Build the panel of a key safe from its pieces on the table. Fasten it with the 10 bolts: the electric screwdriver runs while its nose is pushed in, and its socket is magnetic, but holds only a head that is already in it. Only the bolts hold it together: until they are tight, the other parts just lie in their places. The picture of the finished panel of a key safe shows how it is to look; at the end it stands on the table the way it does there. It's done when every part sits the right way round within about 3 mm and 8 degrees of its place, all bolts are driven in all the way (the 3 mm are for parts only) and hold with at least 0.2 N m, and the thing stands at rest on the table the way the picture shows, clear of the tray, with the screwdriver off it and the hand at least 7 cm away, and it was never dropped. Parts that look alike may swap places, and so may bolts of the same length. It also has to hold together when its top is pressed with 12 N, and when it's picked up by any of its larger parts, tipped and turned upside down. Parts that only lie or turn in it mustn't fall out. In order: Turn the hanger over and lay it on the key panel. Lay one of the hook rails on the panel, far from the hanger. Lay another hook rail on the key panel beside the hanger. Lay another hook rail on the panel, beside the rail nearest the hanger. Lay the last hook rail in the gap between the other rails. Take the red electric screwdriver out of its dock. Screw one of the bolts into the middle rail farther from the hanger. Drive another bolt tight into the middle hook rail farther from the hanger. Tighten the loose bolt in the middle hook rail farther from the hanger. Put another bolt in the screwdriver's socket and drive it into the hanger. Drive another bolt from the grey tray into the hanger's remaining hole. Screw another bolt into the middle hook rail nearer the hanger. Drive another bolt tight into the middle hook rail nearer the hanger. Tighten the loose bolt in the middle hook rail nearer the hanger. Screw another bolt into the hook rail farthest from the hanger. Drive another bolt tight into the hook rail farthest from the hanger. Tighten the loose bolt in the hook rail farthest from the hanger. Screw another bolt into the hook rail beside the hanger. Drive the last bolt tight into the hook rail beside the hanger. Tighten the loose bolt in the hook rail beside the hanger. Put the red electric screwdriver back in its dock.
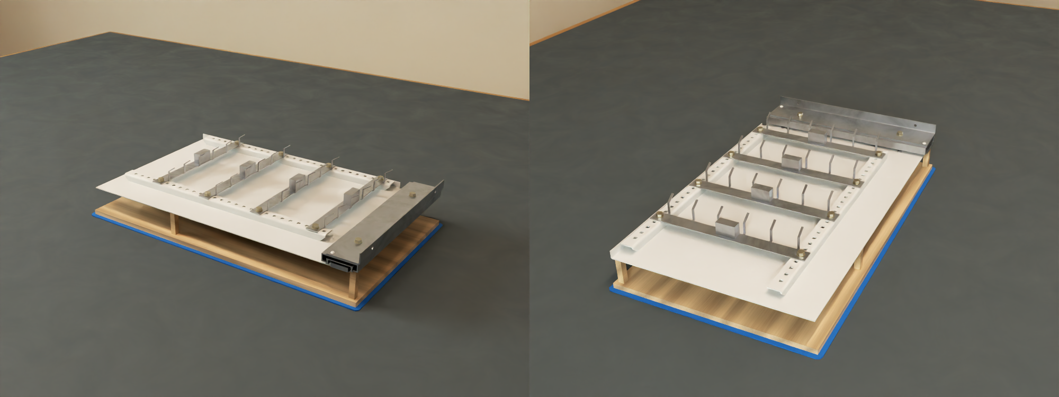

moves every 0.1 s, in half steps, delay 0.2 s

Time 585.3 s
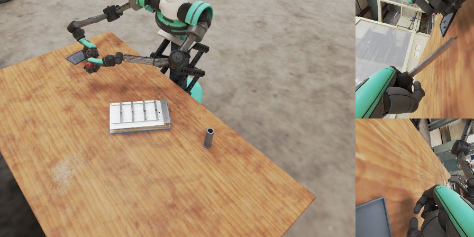C547 R374771621494588452599499487001t518535606i518559608m506543574r490540566l479539559e398737711 L382759569444569455581536454000t535436603i520462567m506464567r491467563l478469561e511736584

R476494498513546493500 L561454427468506492500e554456455
R476492498512544492500 L562456429466504493500
R477492496512544492500 L563454427466504496500r499491491
R476492495510546490500 L562454429468506497500
R478492494510546490500 L562456429468506497500
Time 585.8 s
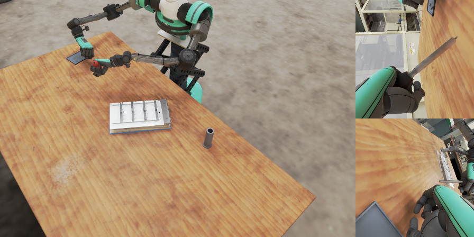C547 R368769621484593468586497449001t518535606i518559608m506543574r490540566l479539560e397736714 L397747550446557438581515443000t535436603i520462567m506464567r491467563l478469561e525726572

R476494495509546489500 L560458430467506500500
R475492496508544488500 L562458429467506500500e559462484
R473492498506544486500 L561456427467506503500r499490493
R475492499506546486500 L563454427466506504500
R475496499506546486500 L563458433469506505500r499490494e554464493
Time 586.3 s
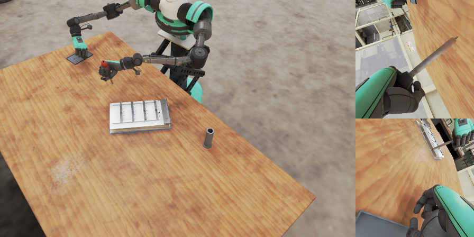C547 R362768620484597483559496420001t518535606i518559608m506543574r490540566l479539560e397735715 L412735531442537427578497437000t535436603i520462567m506464567r491468562l478469561e540718567

R475494499503544486500 L557460438472504505500l501491488
R473492498502544487500 L544468448477504505500
R475496499502544487500 L531486463484504504500
R477496499502540487500 L518498475489502502500
R482494498500532489500e497494506 L509510489
